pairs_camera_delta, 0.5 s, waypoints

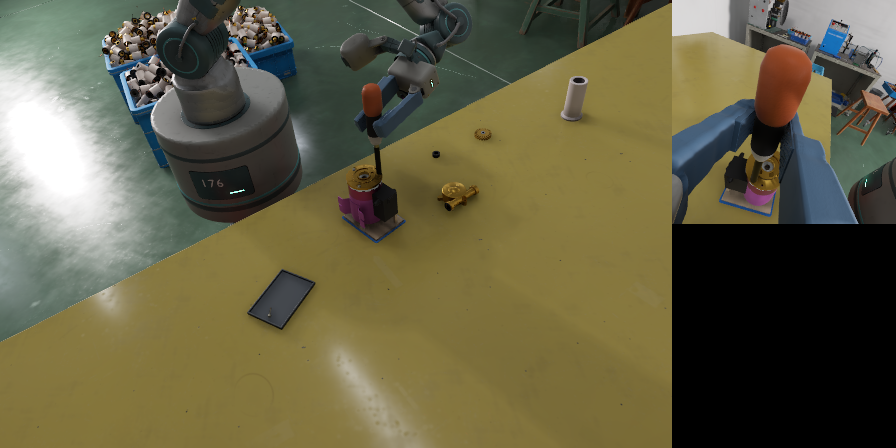R 51 -183 954, -63 76 -18, -69 -44 57, 28. Base. Camera 781, -13 -70 -71

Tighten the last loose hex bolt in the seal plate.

position x=-16 y=-16 z=-29 rotation rx=+0.3 ry=+0.0 rz=-0.1 grip=-28 | base forward=+0 left=+0 turn_left=+0.0
